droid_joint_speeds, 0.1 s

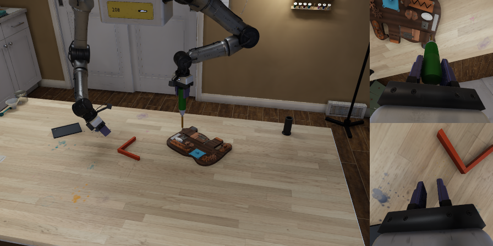R joints -14 19 -25 86 46 -66 55, 207 -143 827, -17 50 -85, 73 64 23, 26. L joints -35 49 -44 138 3 -80 34, 64 225 1007, 1 -1 -100, -46 -89 0, 37. Torso joints 717. Base. Camera 1520 552 1780, -83 -18 -53, -21 98 0

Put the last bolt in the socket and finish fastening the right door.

[-0.23, 0.35, 0.07, 0.19, -0.26, 0.51, -0.39, 0.72, -0.03, 0.02, 0.00, -0.05, -0.01, 0.07, 0.01, 1.00, 0.000, 0.000, 0.000, 0.00]
